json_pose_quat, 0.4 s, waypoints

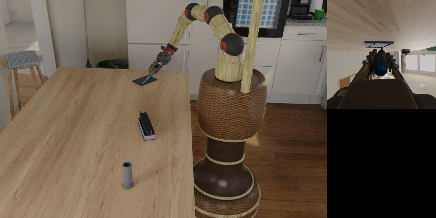R 494 -375 52, 44 83 -35, -88 47 0, 29. Base. Camera 330 1735 944, 4 -87 -49, -100 -5 1
{"arm": {"position": [0.494, -0.375, 0.052], "rotation": [0.489, -0.424, 0.704, 0.292], "gripper": 0.029}, "base": [0.000, 0.000, 0.000]}

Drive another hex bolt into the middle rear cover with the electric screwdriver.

{"arm": {"position": [0.499, -0.366, 0.050], "rotation": [0.487, -0.424, 0.705, 0.292], "gripper": 0.015}}
